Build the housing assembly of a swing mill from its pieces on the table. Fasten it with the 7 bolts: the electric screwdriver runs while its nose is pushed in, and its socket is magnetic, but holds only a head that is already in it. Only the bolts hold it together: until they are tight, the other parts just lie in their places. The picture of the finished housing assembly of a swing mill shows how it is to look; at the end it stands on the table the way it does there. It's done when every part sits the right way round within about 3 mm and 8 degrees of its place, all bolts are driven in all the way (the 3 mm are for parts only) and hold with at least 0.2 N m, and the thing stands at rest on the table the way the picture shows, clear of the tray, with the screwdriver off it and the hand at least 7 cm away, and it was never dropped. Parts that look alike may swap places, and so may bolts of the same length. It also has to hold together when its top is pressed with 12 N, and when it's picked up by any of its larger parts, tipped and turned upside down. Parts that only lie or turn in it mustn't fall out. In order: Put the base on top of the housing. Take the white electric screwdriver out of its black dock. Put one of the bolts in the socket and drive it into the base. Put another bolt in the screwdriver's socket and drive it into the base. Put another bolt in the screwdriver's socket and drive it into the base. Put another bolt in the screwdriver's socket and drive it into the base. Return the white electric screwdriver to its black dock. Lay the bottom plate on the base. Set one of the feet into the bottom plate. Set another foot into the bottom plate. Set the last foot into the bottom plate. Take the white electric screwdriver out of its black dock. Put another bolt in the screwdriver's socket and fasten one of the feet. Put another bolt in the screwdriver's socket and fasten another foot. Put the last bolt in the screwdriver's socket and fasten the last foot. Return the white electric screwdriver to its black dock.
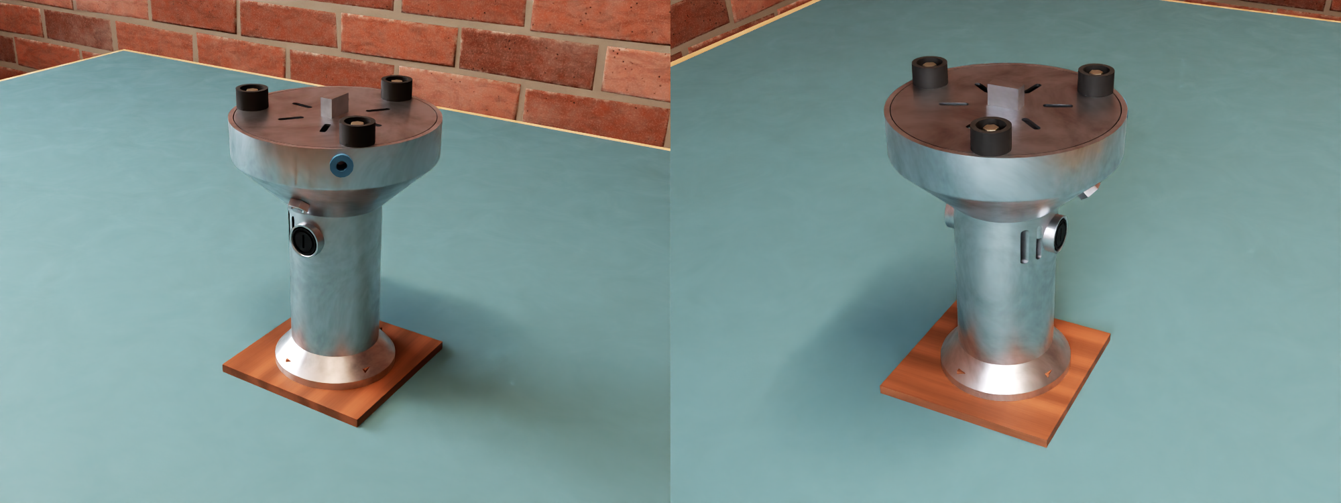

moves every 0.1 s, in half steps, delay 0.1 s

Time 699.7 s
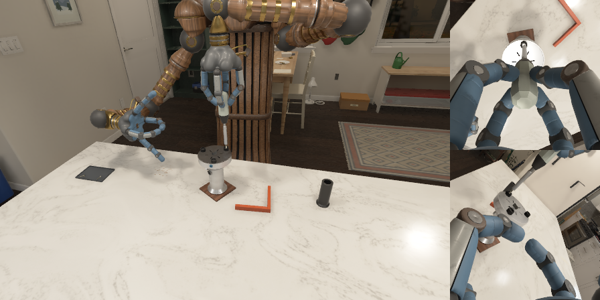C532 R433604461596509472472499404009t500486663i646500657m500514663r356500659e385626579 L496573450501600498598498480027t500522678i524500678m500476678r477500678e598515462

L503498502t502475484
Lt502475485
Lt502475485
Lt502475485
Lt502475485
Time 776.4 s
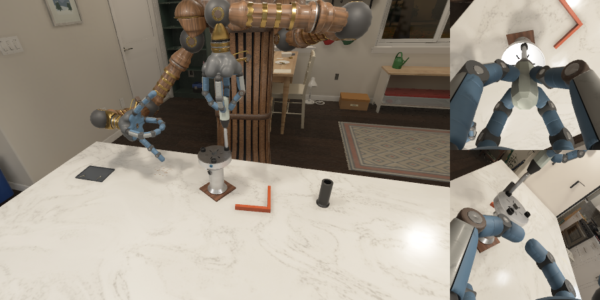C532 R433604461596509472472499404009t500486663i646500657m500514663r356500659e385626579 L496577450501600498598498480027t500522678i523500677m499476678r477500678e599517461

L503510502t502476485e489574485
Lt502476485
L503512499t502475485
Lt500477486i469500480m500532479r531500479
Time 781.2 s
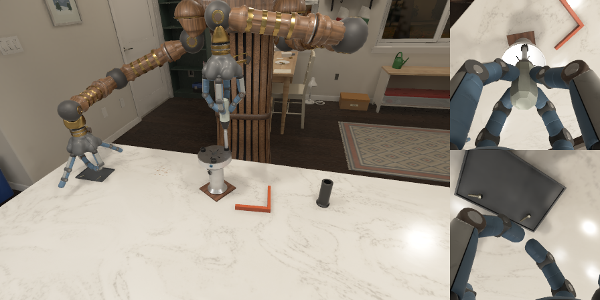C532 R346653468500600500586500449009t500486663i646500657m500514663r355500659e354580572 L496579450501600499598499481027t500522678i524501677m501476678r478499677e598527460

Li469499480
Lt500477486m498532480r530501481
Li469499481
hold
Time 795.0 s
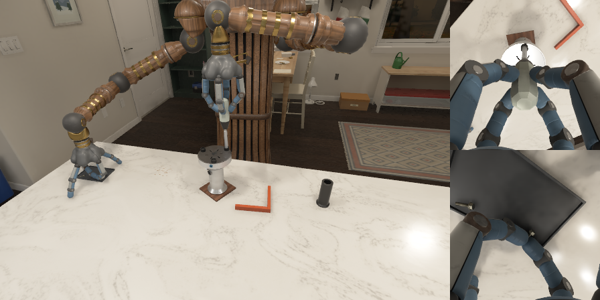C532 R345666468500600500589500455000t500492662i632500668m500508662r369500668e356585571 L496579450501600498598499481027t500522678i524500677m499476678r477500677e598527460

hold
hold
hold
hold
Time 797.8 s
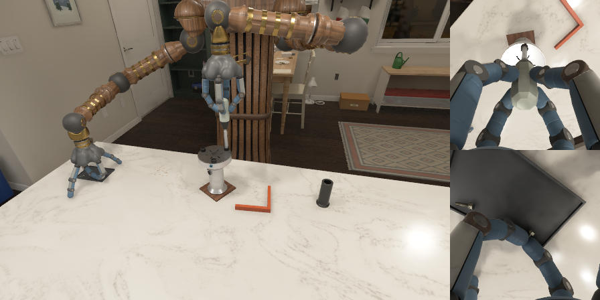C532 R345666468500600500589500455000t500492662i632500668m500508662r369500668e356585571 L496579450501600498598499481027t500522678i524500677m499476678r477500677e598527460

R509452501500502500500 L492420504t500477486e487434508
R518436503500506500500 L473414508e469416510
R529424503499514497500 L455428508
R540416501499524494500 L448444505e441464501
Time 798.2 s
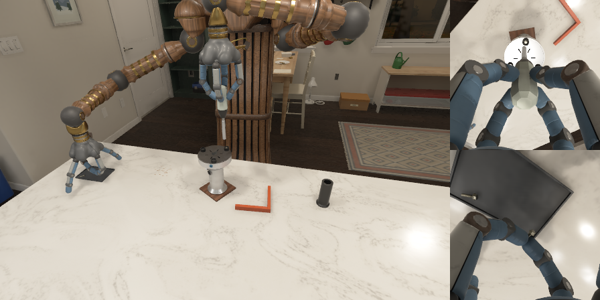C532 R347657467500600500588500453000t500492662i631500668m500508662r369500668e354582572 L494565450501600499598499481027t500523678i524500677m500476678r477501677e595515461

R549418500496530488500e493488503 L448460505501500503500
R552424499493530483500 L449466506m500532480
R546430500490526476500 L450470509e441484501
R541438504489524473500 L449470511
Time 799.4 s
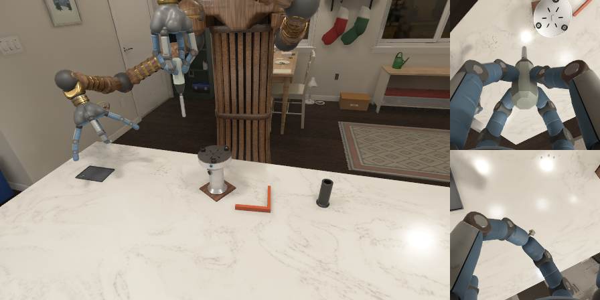C532 R373619467542587474539457419000t500492662i631500668m500508662r369500668e356589584 L458544455500600500598500481027t500523678i524500677m500476678r477501677e558501465

R536470501496518468500 L449466506
R535470502497518466500 L452468510
R538474505499516466500 L460474512
R539476503499516466500e523536509 L473482508
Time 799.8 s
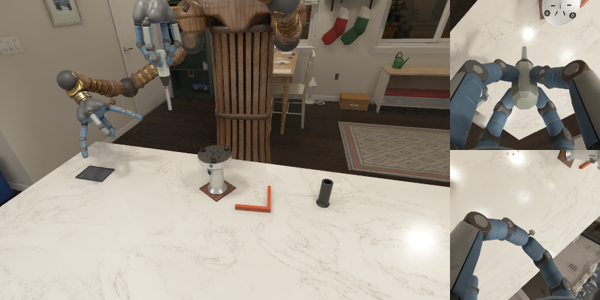C532 R381612467557574465515448416000t500492662i631500668m500508662r369500668e360598587 L446537456500600500598500481027t500523678i524500677m500476678r477501677e545498469

R539478503499514466500 L488490504
R541478504499514466500
R542480502501514464500
R540484501501512464500
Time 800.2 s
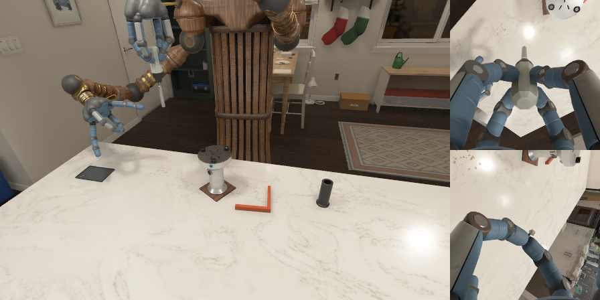C532 R390607467570558458492448415000t500492662i631500668m500508662r369500668e366606590 L441535456500600499598500481027t500523678i524500677m500476678r477501677e540497471

R539488503502510465500
R543490505502508465500e539544507 L502496504
R541490504503508463500m500498498
R539488503503508463500
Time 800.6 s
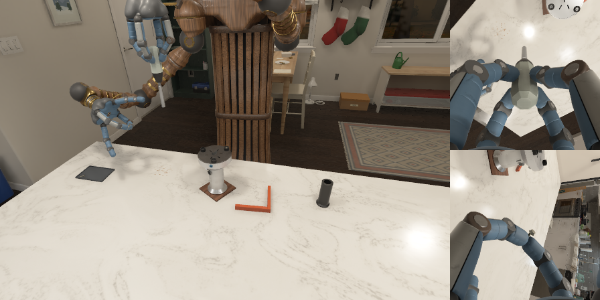C532 R399604467579539452471455416000t500492662i631500668m500508662r369500668e374617592 L442535456500600499598500481027t500523678i524500677m500476678r477501677e540497471

R539490503503506463500
R539494503503504463500
R542498502503502463500e553542500
R542500502503502463500
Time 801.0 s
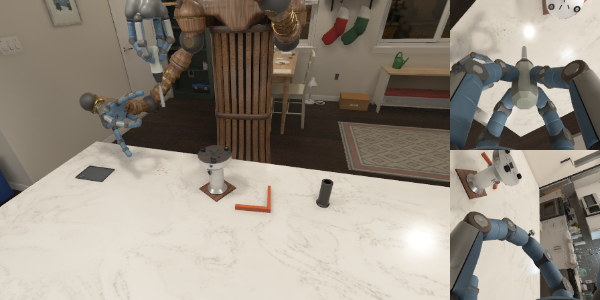C532 R407601467584518449456468416000t500492662i631500668m500508662r369500668e386627593 L442535457500600499598500481027t500523678i524500677m500476678r477501677e540497471

R542500500505502462500
R543502498505500462500 Lt500476486
R544502499505498465500
R546500500505496465500e558534494
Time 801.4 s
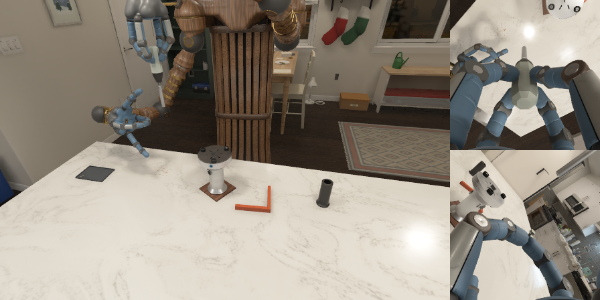C532 R416601467585495448448485416000t500492662i631500668m500508662r369500668e400637593 L442535457500600499598500481027t500523678i524500677m500476678r477501677e540497471

R553500490503496471500
R562502477502498480500
R565500469
R563498468499500497500e514504483
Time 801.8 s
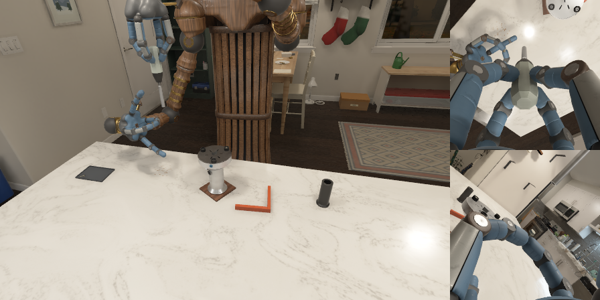C532 R427601464583478449448499415000t500492662i631500668m500508662r369500668e412644590 L441535457500600499598500481027t500522678i524500677m500476678r477500677e540497471

R549498475 Li469500480
R533498484
R519498494
hold
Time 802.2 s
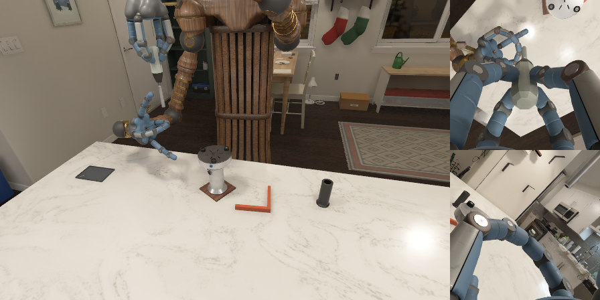C532 R437601458583477450448499414000t500492662i631500668m500508662r369500668e416645587 L442535456500600499598500481027t500522678i524500677m500476678r477500677e540497471

hold
hold
hold
Lm499532480
hold
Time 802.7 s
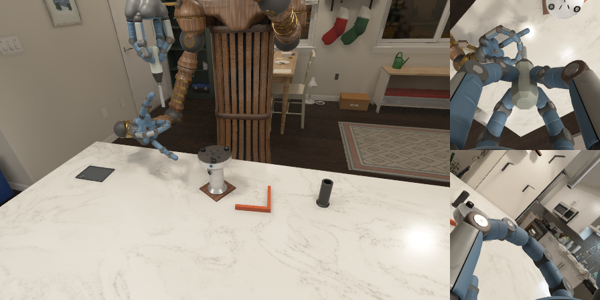C532 R438601458583477449448499415000t500492662i631500668m500508662r369500668e416645587 L442535457500600499598500481027t500522678i524500677m500476678r477500677e540497471

hold
Lm500532480
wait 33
Lt500476485
hold
hold
hold
hold
hold
hold
L503496502500498500500
L501502503500496500500
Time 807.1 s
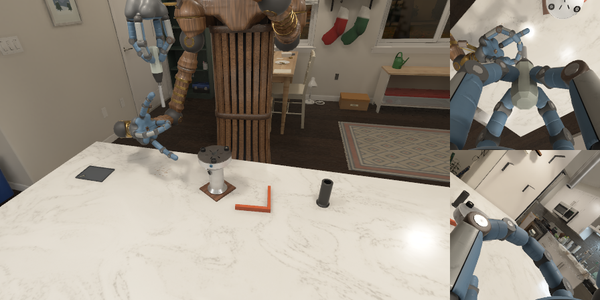C532 R438601458583477449448499415000t500492662i631500668m500508662r369500668e416645587 L442535457500600499598500481027t500522678i524500677m499476678r477501677e540497471

L497508505500492500500
L494518505500486500500e489506502
L489528505500482500500
L485536504500478500500
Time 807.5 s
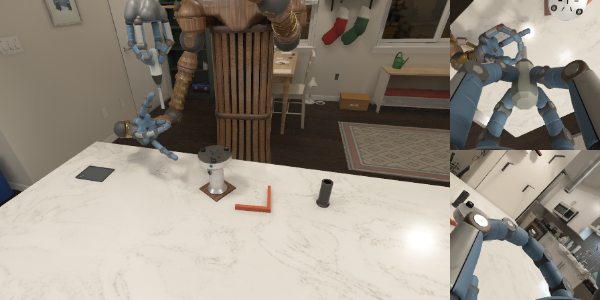C532 R438601458583477449448499415000t500492662i631500668m500508662r369500668e416645587 L440538457500600499599500487027t500522678i524500677m499476678r477501677e539498471

L485538504500478500500
L491536503500484500500
L498530503500490500500e493514495
L501522503
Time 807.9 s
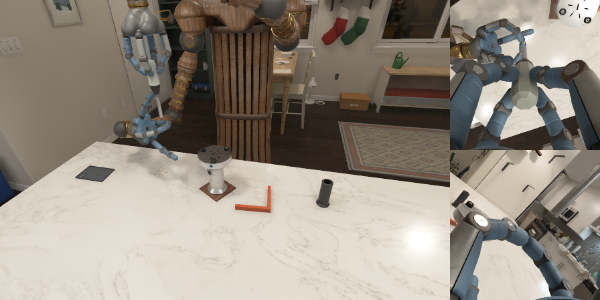C532 R438601458583477449448499415000t500492662i631500668m500508662r369500668e416645587 L437547457501600500600499502027t500522678i524500677m499476678r477501677e536502471

L503514502
L503508502
hold
Rm501498499
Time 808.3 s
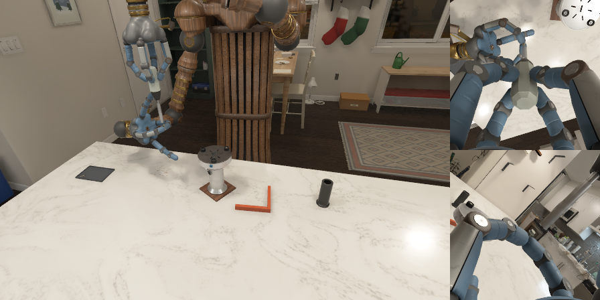C532 R438601458583477449448499415000t500492662i631500668m500508662r369500668e416645587 L436551457501600500600499504027t500522678i524500677m499476678r477501677e537504470

hold
hold
hold
Rm500498498
hold
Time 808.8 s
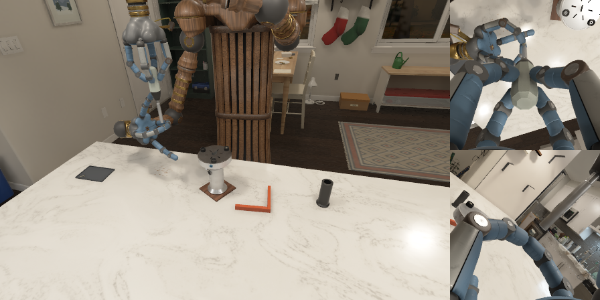C532 R438601458583477449448499415000t500492662i631500668m500508662r369500668e416645587 L436551457501600500600499504027t500522678i524500677m499476678r477501677e537504470

hold
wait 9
Rm499498499
hold
hold
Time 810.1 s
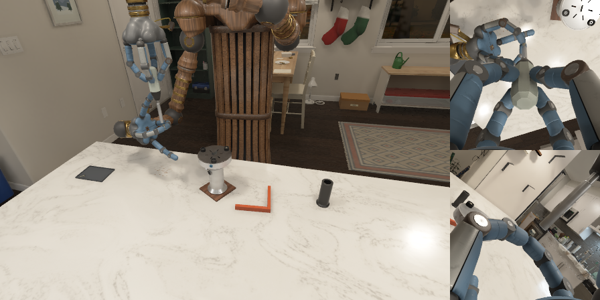C532 R438601458583477449448499415000t500492662i631500668m500508662r369500668e416645587 L436551457501600500600499504027t500522678i524500677m499476678r477501677e537504470

hold
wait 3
Rm500498498
hold
hold
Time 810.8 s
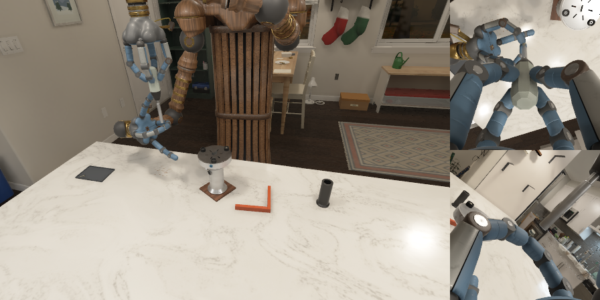C532 R438601458583477449448499415000t500492662i631500668m500508662r369500668e416645587 L436551457501600500600499504027t500522678i524500677m499476678r477501677e537504470

Lr530500481
hold
hold
Rt500501500
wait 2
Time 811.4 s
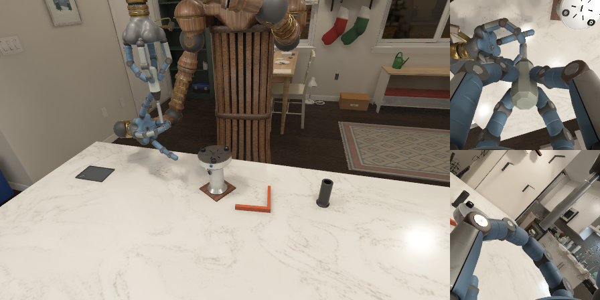C532 R438601458583477449448499415000t500492662i631500668m500508662r369500668e416645587 L436551457501600500600499504027t500522678i524500677m499476678r477501678e537504470

hold
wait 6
L507502507
L510508510
R504496501 L510508507
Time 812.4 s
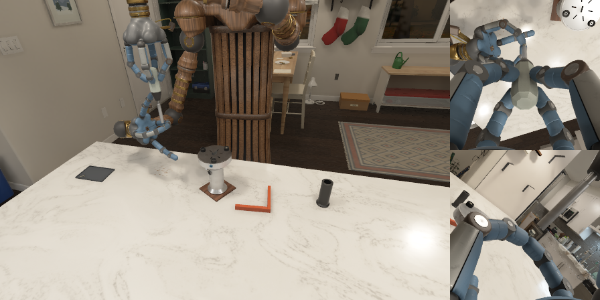C532 R438601458583477449448499415000t500492662i631500668m500509662r369500668e416645587 L437552458501600500600499504027t500522678i524500677m499476678r477501678e537504469

L507502505
L505500503
R501498503 L504500505
L502500504
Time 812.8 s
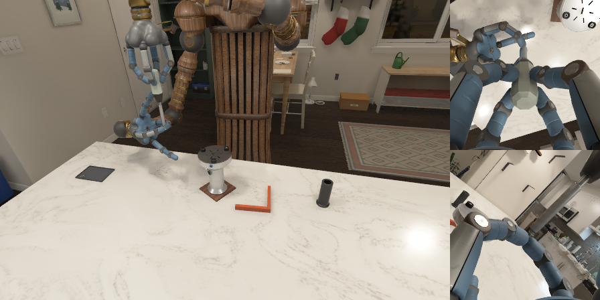C532 R438601458583477449448499415000t500492662i631500668m500509662r369500668e416645587 L438554458501600500600499504027t500522678i524500677m499476678r477501678e539505469

L499498504
hold
L503498502
hold
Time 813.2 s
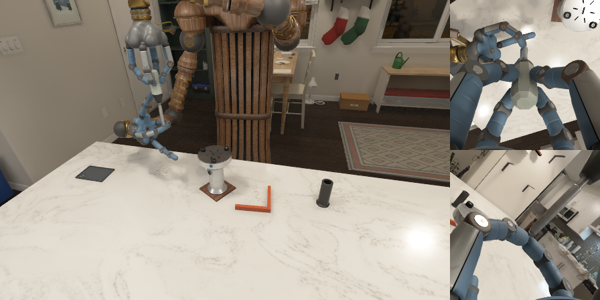C532 R438601458583477449448499415000t500492662i631500668m500509662r369500668e416645587 L437554459501600500600499504027t500522678i524500677m499476678r477501678e538506469

L503498502
L501498506
hold
hold
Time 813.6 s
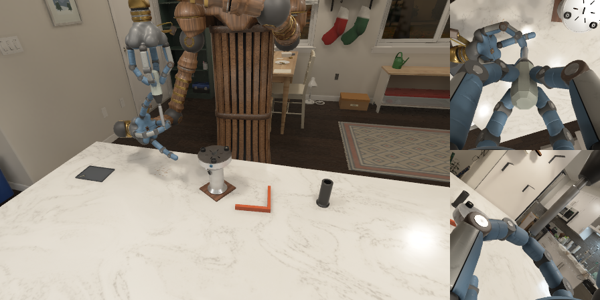C532 R438601458583477449448499415000t500492662i631500668m500509662r369500668e416645587 L437554459501600500600499504027t500522678i524500677m499476678r477501677e538506468

Rt500501499 L502498504
hold
Rm501497498 L505498503
L506498502
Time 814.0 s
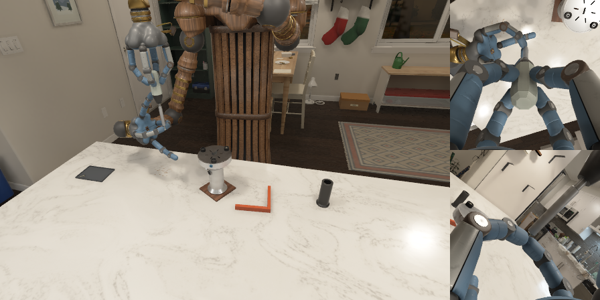C532 R438601458583477449448499415000t500492662i631500668m500509662r369500668e416645587 L437555459501600499600499504027t500522678i524499677m499476678r477500677e538506469

L507498500
L507496500
hold
L504494501
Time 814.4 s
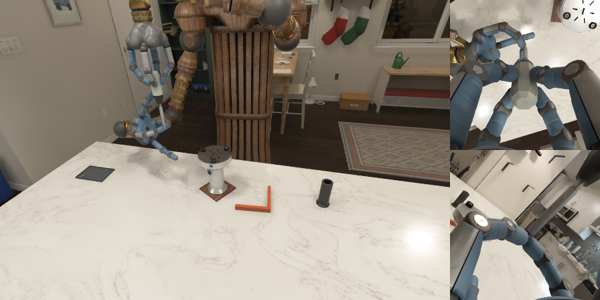C532 R438601458583477449448499415000t500492662i631500668m500509662r369500668e416645587 L438555459501600499600499504027t500522678i524499677m499476678r477500677e539506468

L503492502
L503490502
Rm499497499 L502488504
hold
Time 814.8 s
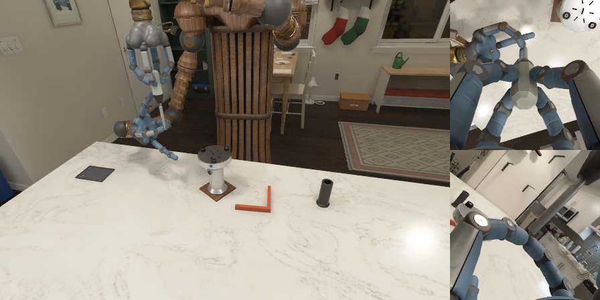C532 R438601458583477449448499415000t500492662i631500668m501509662r369500668e416645587 L438554459501600500600499504027t500522678i524499677m499476678r477500678e539506468

L503492502
Le495496504
Rm500498498
hold
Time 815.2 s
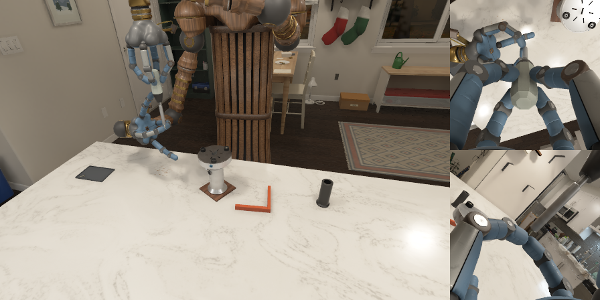C532 R438601458583477449448499415000t500492663i631500668m500508663r369500668e416645587 L438553459501600500600499504027t500522678i524499677m499476678r477500677e539505469

hold
hold
hold
hold
hold
hold
hold
Rm499497498
hold
hold
hold
hold
hold
hold
hold
hold
Rm500498498
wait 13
Rm501498498
hold
hold
hold
Rm500498499
hold
hold
hold
hold
hold
hold
hold
hold
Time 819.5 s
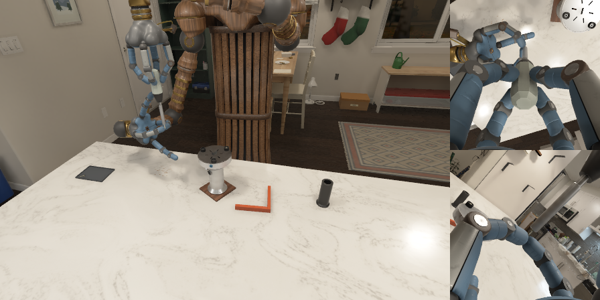C532 R438601458583477449448499415000t500492663i631500668m500509662r369500668e416645587 L438553459501600500600499504027t500522678i524499677m499476678r477500677e539505469

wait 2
Rt500501499m500499499
Rt500499500m500501500 Lm501532480
hold
Rt500498500m500502500
Rt500497500m500503500
Rt500496500m500504500
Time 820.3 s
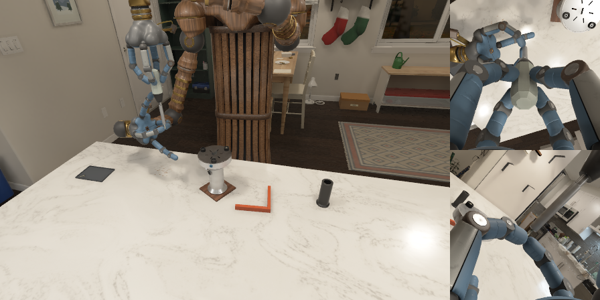C532 R438601458583477449448499415000t500490662i631500668m500510662r369500668e416645587 L438553459501600500600499504027t500522678i524500677m500476678r477500677e539505469

hold
Ri501500499r499500499
Rt500499500i507500495r492500495 L503488502
Ri511500492r491500494 L503476502m500533480
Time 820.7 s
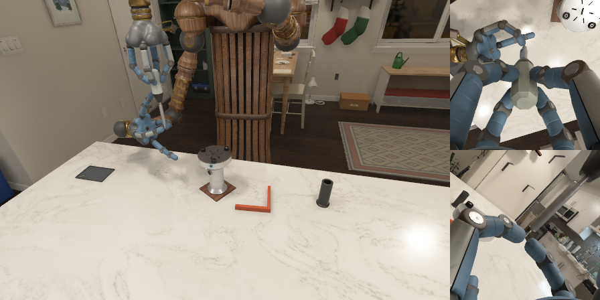C532 R438601458583477449448499415007t500487663i632500668m500513662r368500668e416645587 L438553459501600500600499504027t500522678i524500677m500476678r477500678e539505469

Ri510500493r491500494 L522474500499502502500
Ri508500494r492500494 L549484493499506502500
L573500485499510502500t500477486m500533479e568502479
Ri502500498r497500497 L587518480500514500500
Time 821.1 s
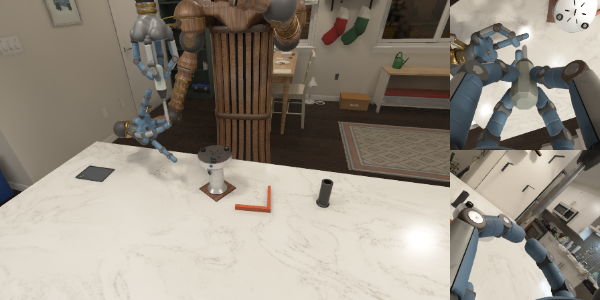C532 R438601458583477449448499415008t500486662i644500659m500513662r356500659e416645587 L444550457500600499600500501027t500522678i524499677m500475678r477500678e543504468

R501500503502498501500i501500499r499500499 L591528478500514500500e583520475
R498500503504494505500m500501501r499500499 L588534478502514501500
R494500505505490511500i503500497r496500496 L580536480501514498500e575526484
R490504508506486516500r497500497 L573540482501512498500
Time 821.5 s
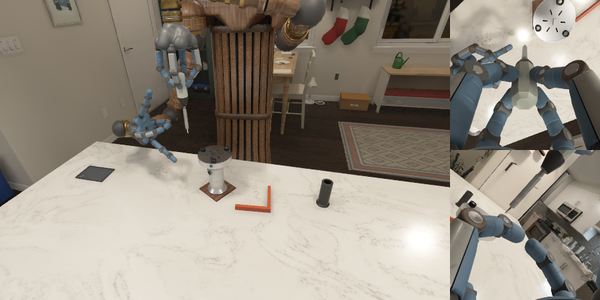C532 R438601458585480452451500413008t500486663i644500660m500514663r356500660e413643587 L463557452499600499599501490027t500522678i524499677m500475678r477500678e563507462

R487506508510482521500r497500497 L557544488501510498500
R487504508510480524500 L538550495501510498500e536530491
R488502506510480524500r496500496 L520546499
R488502506510482521500 L509532501500504500500
